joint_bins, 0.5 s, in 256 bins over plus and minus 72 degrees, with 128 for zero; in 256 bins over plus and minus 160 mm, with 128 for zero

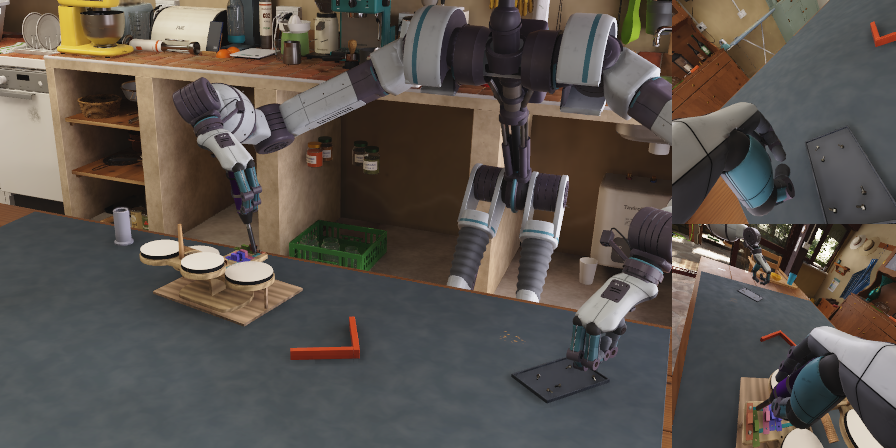R joints 50 58 -3 102 94 -86 -35, 640 -423 954, -6 13 -99, 56 82 7, 24, tips 22 37 153, 33 80 154, 9 83 153. L joints 72 59 -46 96 66 -56 3, 781 362 830, 0 0 -100, -91 42 0, 0, tips 24 -44 134, 27 -72 136, 9 -54 93. Torso joints 419. Base. Camera 2017 472 1547, -84 -41 -37, -44 90 0

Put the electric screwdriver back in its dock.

124 131 129 136 116 136 155 21 128 128 128 128 128 128 128 128 128 128 128 128 128 128 128 128 0 128 128 128 128 128 128 128 128 128 128 128 128 128
